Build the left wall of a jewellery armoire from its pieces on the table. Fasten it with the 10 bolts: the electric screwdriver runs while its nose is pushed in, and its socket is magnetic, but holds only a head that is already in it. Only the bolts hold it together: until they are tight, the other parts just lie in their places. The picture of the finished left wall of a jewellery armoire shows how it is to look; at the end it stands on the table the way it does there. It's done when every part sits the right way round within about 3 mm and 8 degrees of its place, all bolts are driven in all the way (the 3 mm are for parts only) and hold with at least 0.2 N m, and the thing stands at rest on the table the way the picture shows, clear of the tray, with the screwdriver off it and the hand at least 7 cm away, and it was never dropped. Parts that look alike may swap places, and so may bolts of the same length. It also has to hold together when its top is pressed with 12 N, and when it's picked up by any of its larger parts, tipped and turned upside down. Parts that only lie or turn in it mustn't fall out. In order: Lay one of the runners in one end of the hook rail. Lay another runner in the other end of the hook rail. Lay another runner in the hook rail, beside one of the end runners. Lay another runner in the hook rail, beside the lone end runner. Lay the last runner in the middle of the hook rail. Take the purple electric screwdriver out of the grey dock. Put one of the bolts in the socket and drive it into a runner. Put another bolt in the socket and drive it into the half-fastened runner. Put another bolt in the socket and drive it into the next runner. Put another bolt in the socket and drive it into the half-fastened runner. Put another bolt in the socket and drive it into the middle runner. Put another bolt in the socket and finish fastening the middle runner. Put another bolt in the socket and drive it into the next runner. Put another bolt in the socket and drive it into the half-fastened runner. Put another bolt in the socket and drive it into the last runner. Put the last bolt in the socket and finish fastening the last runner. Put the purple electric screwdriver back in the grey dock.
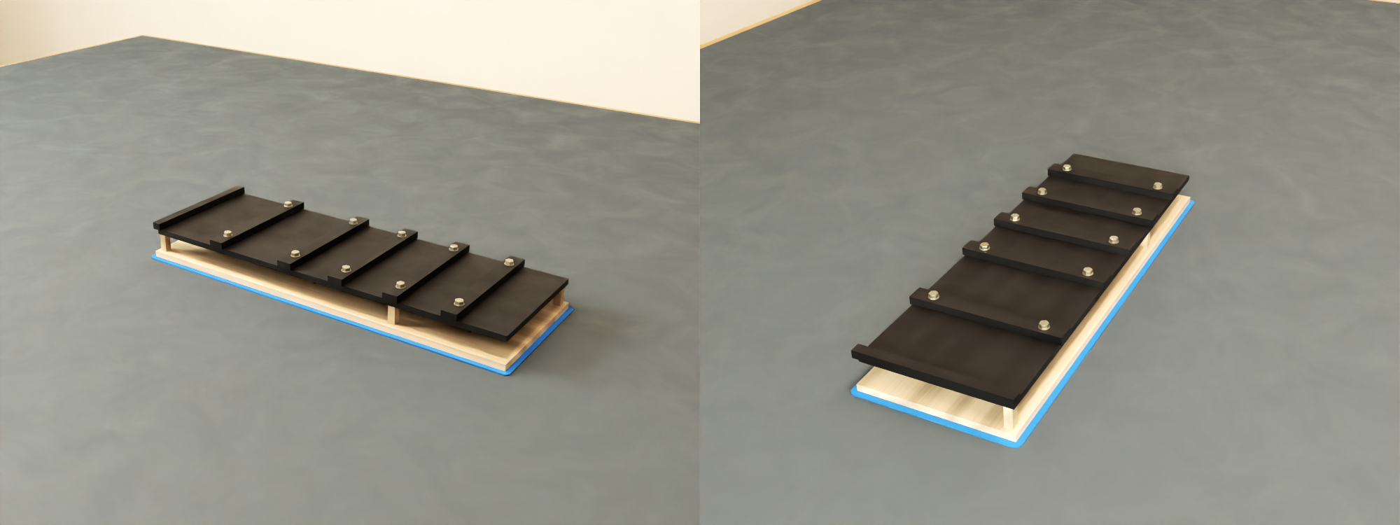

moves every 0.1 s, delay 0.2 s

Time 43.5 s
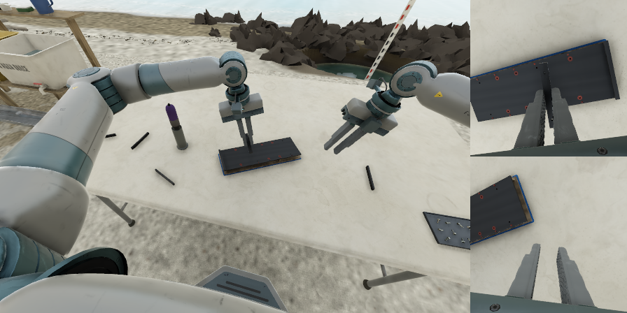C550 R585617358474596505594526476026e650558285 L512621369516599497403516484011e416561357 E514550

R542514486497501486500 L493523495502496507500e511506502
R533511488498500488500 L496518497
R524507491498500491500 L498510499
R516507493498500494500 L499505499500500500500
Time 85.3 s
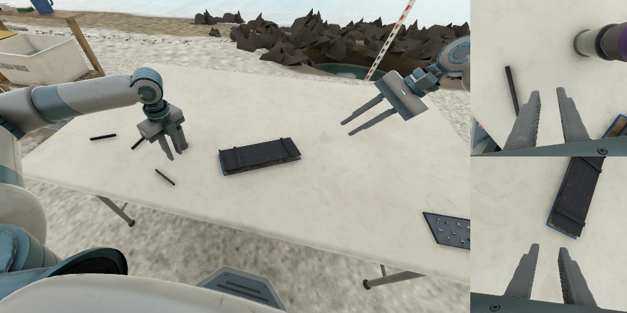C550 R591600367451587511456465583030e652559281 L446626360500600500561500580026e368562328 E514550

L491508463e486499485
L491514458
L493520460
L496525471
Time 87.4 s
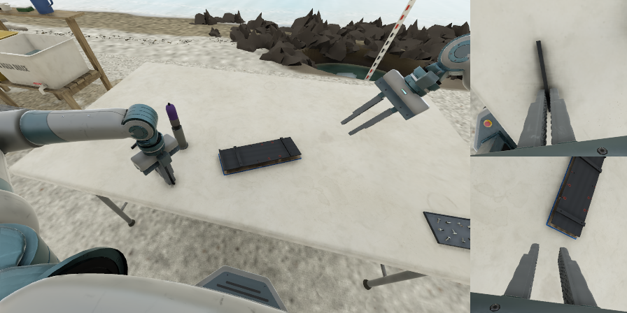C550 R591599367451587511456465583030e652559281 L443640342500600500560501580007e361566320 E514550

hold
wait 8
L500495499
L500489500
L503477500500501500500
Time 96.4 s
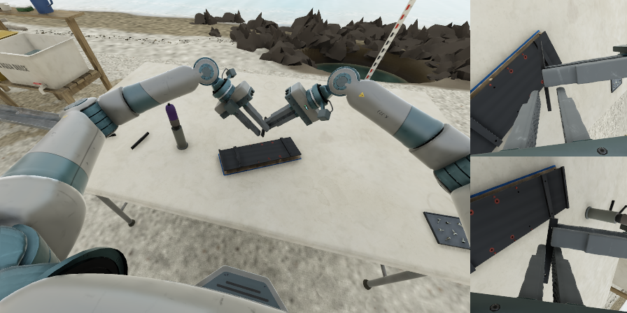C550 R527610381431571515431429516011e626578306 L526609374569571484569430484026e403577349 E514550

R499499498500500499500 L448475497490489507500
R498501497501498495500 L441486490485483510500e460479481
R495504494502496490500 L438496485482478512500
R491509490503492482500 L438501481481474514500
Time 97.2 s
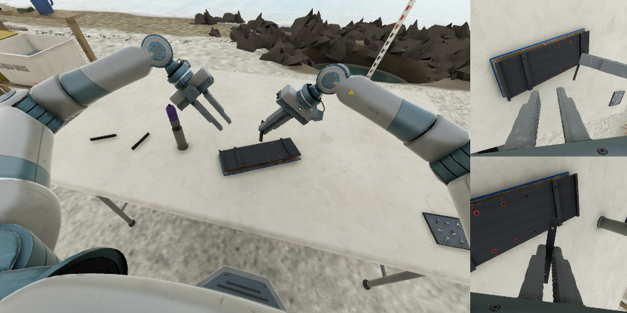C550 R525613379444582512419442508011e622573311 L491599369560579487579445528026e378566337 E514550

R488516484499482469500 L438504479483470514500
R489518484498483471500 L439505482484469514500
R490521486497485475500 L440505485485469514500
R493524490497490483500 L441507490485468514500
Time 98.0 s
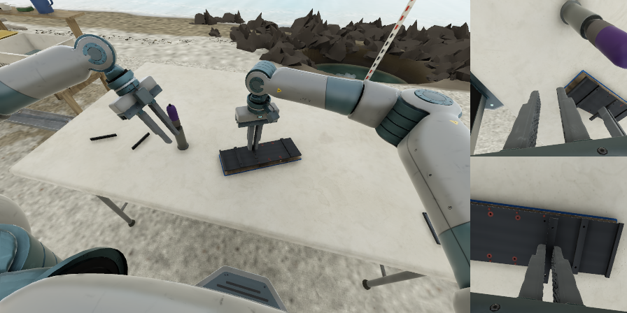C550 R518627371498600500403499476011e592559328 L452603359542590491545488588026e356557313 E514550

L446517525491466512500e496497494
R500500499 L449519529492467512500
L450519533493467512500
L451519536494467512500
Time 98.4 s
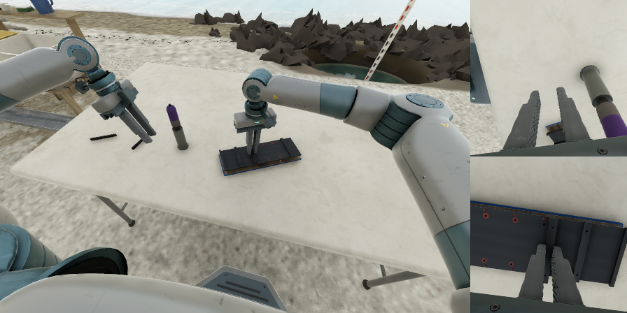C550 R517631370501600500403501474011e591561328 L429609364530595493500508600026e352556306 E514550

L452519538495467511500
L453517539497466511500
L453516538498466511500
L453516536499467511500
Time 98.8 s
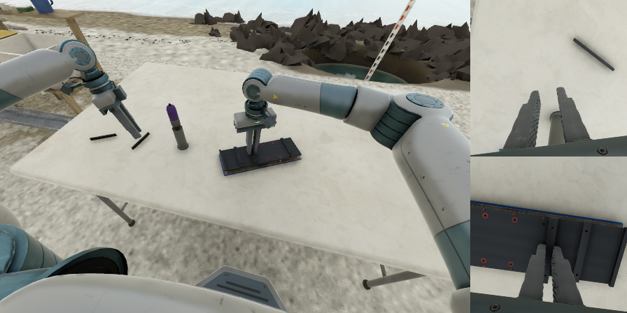C550 R517631370501600500403500474011e591561328 L413615375521598494464513592026e353556308 E514550

L455516534499468510500e511502516
L459515531500471509500
L465513527501474508500
L472511521502479507500
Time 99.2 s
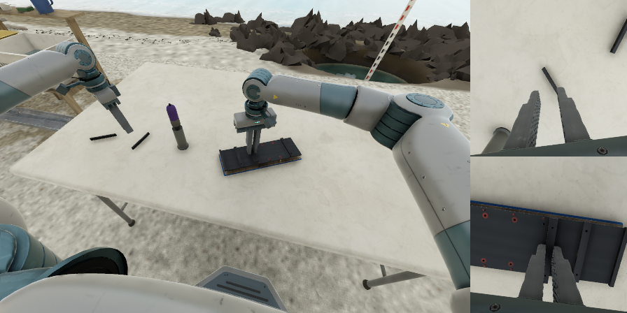C550 R517632370501600500403500474011e591561328 L394622389510599497426510566026e356558312 E514550

L478507516502484506500
L485504511501489504500
L491502507501493503500
L496501503
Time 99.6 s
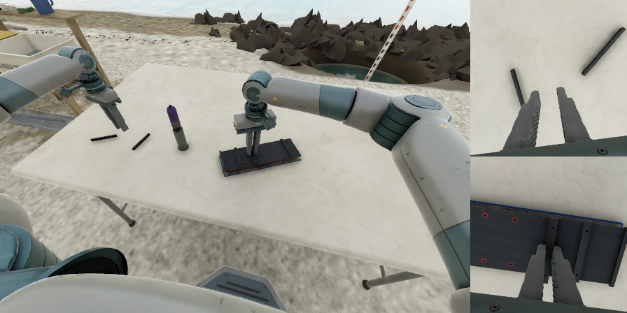C550 R517633370501600500403500474011e591562328 L383627397502600499410503543026e358560316 E514550

hold
hold
hold
hold
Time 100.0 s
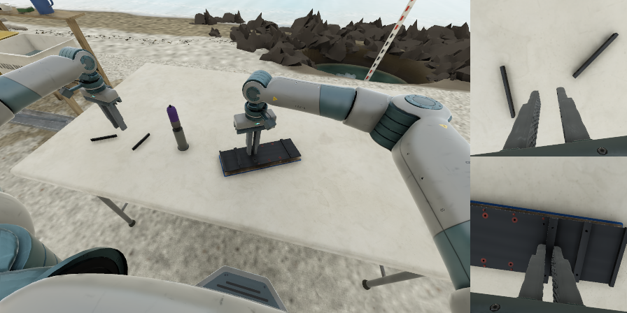C550 R517633370501600499403500474011e591562328 L380628399500600499407500538026e359560317 E514550

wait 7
R502499499
R506500501
R510502502
R510504502
R508506501
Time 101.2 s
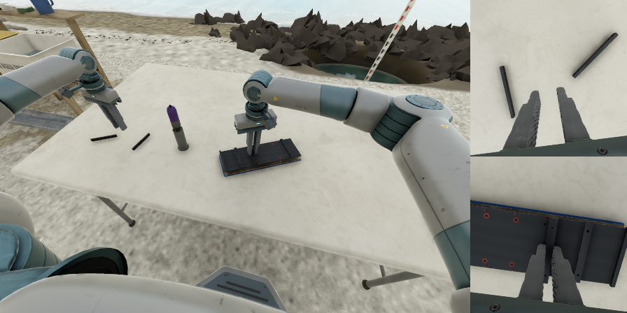C550 R518633370501600500403500474011e591562328 L380628399500600500407500538026e359560317 E514550

R504505500
R502503499
R501501498
R501501497
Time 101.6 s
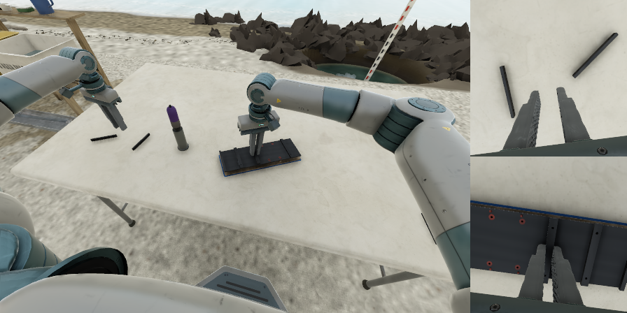C550 R520635371500600499403500474011e593563327 L380628399500600500407500538026e359560317 E514550

R500500498
hold
R500499501
R501499501
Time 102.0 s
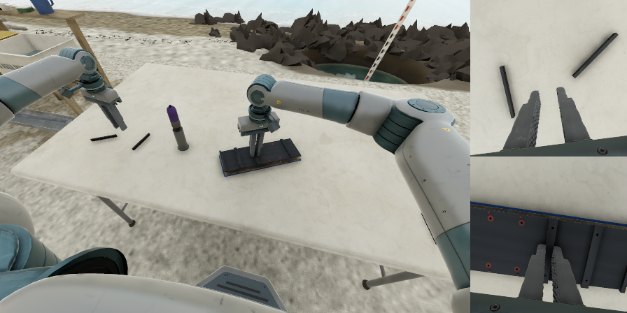C550 R520636370501600499403500474011e593564327 L380628399500600500407500538026e359560317 E514550

R502499501
R502500499
R502500498
hold
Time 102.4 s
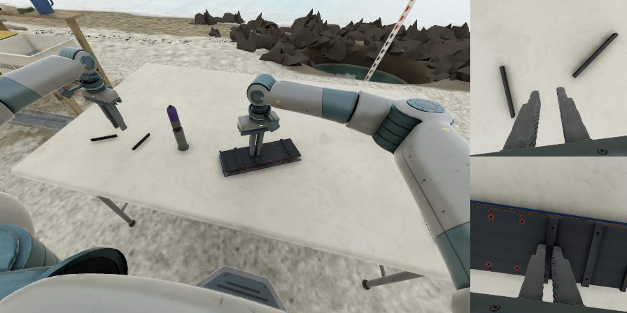C550 R520636371501600499403500474011e593564327 L380628399500600500407500538026e359560317 E514550

R501501498
R500502499
R500503499
hold
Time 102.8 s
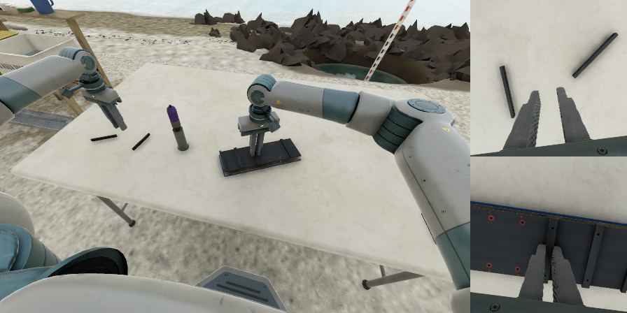C550 R521636371501600499403500474011e593564327 L380628399500600500407500538026e359560317 E514550

hold
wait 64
R500499499500500500514
L505499500
R500498499 L510500500
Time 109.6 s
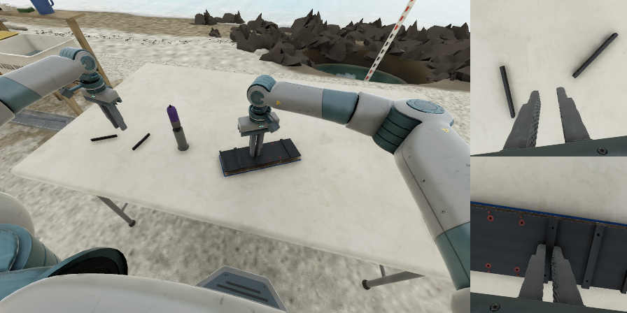C550 R520636371501600499403500474011e593564327 L380628400500600500407500538026e359560317 E514550

R501494499 L520502500
R501490499 L530504499
R500481499 L538506499
R500474499 L542508499
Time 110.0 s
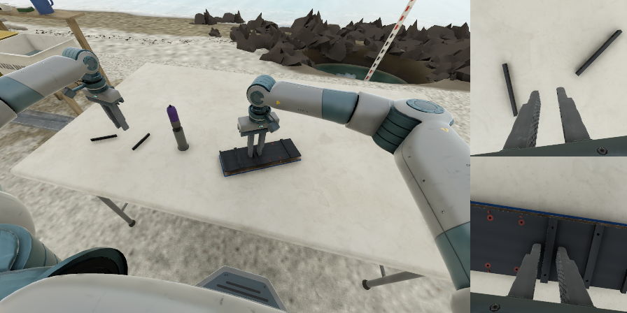C550 R520636371501600499403500474025e593564327 L382629400500600500407500538026e360560318 E514550

R500470499 L538512500500501500500
R500472499 L531518500
R500478499 L521522500
R500485498 L513523499
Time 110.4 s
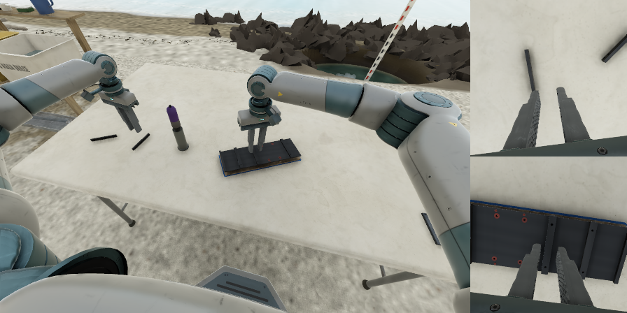C550 R520629371501600499403500474025e593559327 L396632400500600500407500538026e363563321 E514550

R500491499 L507518499
L503513499
L501507499
hold
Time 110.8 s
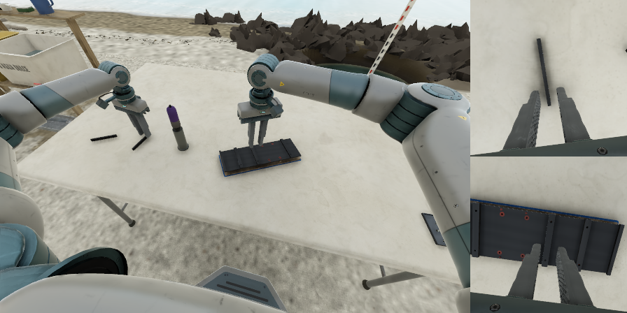C550 R520622371501600499403500474025e593556327 L402640400500600499408500539026e365566324 E514550

hold
hold
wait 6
L500499499500500500474
hold
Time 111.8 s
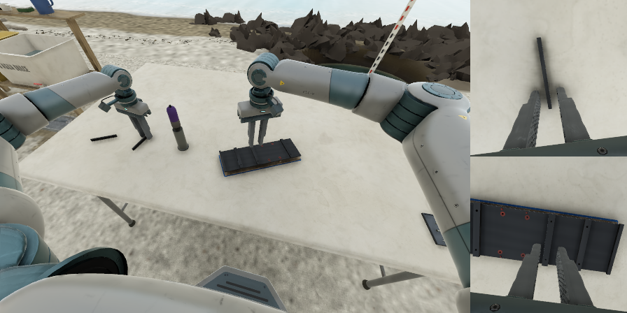C550 R520622371501600499403500474025e593556328 L402642400500600500408500539026e365567324 E514550

hold
hold
hold
hold
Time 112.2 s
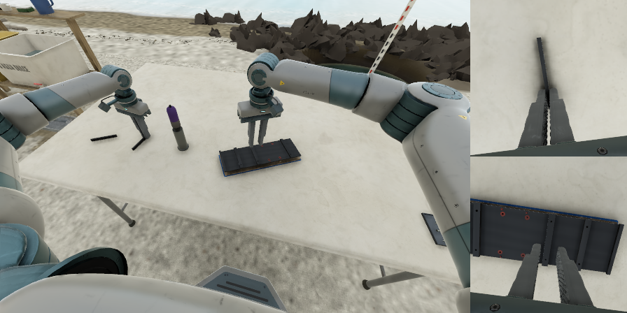C550 R520622371501600499403500474025e593556328 L402642400500600499408500539005e365567324 E514550

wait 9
L501498499
L501493499
L501486499
L504472500500502499500
L509460501500504499500e503486506
L522453504500511497500
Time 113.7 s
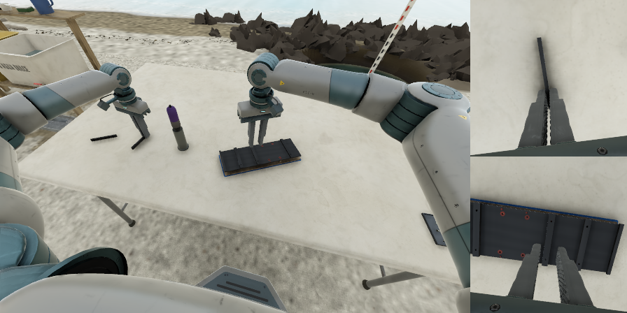C550 R520622371501600499403500474025e593556327 L402640400500600499408500539005e365566324 E514550

L535454508499519495500
L548463511499528493500
L554474514500533491500
L558481516502535490500
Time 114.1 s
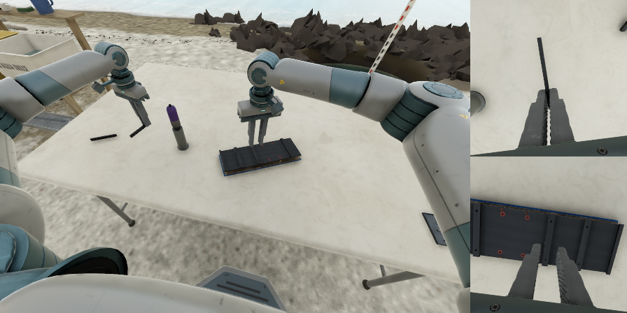C550 R520621371501600499403501474025e593555328 L410624403504600499415504552005e367561327 E514550

L560483516502536490500
L561483516504536489500
L562483516505536489500e537498527
L561486516506535489500
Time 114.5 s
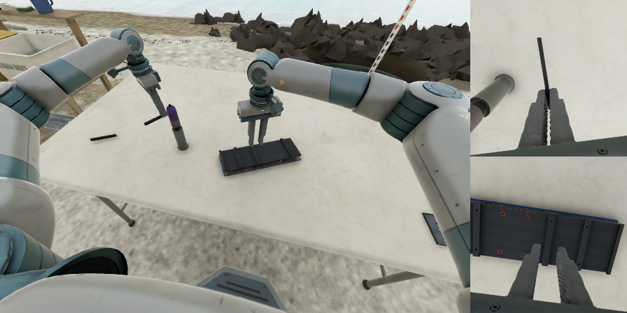C550 R520622371501600499403501474025e593555327 L430617408515599496445512583005e377561336 E514550

L560488516507535489500
L560490513508535488500
L560489509509536487500
L559490502510536487500
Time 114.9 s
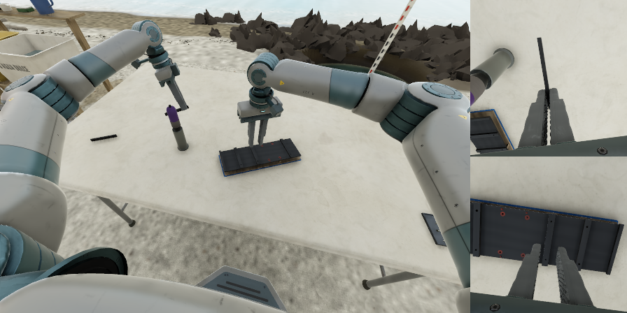C550 R520622371501600499403500474025e593555327 L451613414526596493487511599005e390561345 E514550

L557492494511536487500
L555495486513535487500e517510506
L554496480513534486500
R503497499501501503500 L553498472514534486500
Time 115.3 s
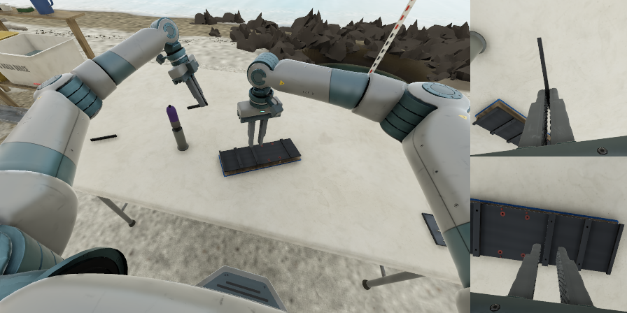C550 R520622371501600499403500474025e593555327 L471611415537592490531498595005e400563350 E514550

R507494500502503506500 L551500466515533486500
R515486503503507512500 L549501459516533486500
R521478505503511517505 L548500456516532485500e497521496
R528470507503515524500 L548500455517531485500
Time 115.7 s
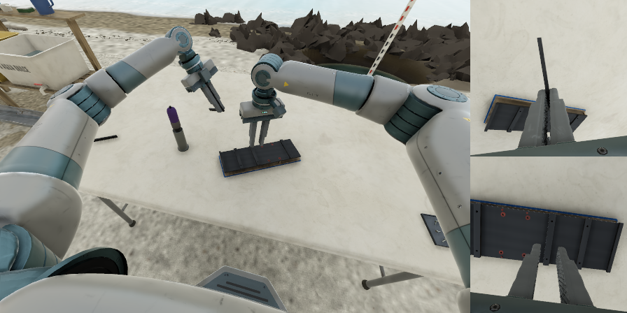C550 R521623371498600500403498475025e595556327 L487612408546588489561478576005e403569350 E514550

R531465507502517529500 L549500457517531485500
R534462508501518531500 L549500459518530485500
R533463507500517532500 L548501460518529485500
R525471508498516532500 L543502463518525486500
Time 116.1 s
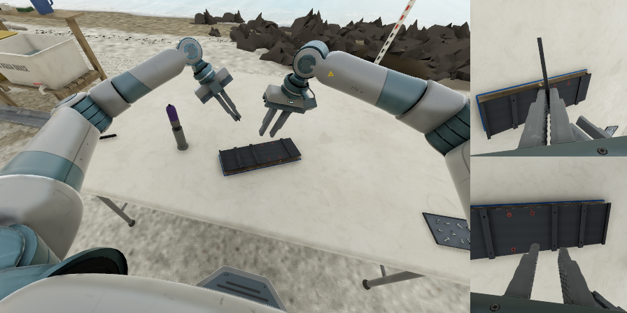C550 R530610374469595507405470493030e614558318 L506610391557581487579451537005e402575349 E514550

R515481511497515531500 L538501467516522488500e511518498
R500496512497512525500 L530500472514518490500
R489509511498508516500 L524500477511514491500
R483516507499504508500 L517500482508510494500
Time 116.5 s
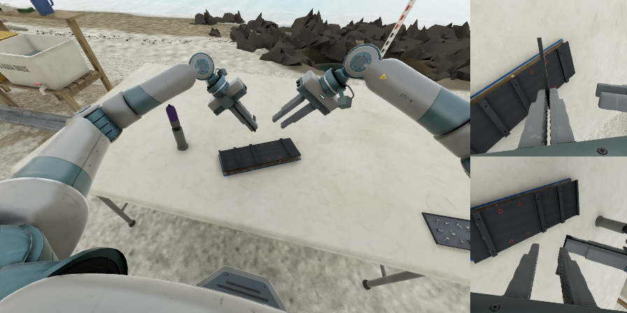C550 R538602377438578514423437511030e631568305 L520612380565574485575434501005e405583349 E514550

R484514504 L511498488506507496500
R490508502 L506498492
R496504500500500501500
R499500499 L501499498500500499500
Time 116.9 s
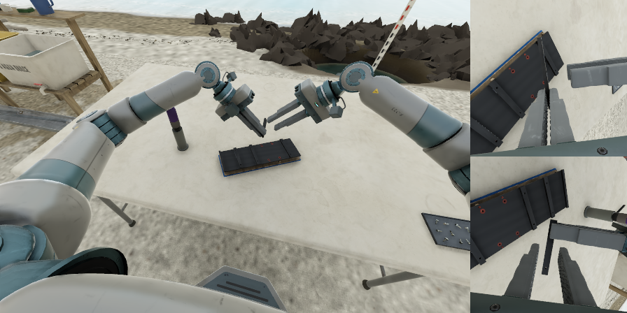C550 R533607380431571516431430516030e631576303 L527612374568571484570430485005e407586348 E514550

hold
hold
hold
hold
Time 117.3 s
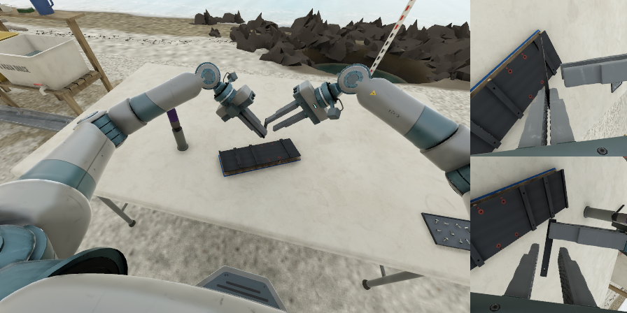C550 R532607380431571516431429516030e630577303 L527612373569571484569429484005e407587348 E514550

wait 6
R499500499
R497502500
R495505502
R493508503
R491510503
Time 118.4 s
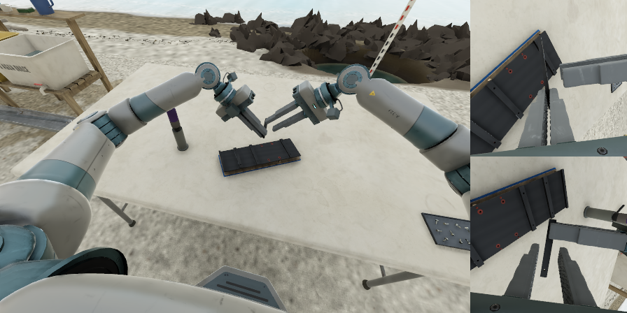C550 R532607380431571516431429516030e630577304 L527612373569571484569429485005e407587348 E514550

R491509502
R493507501
R496504501
hold
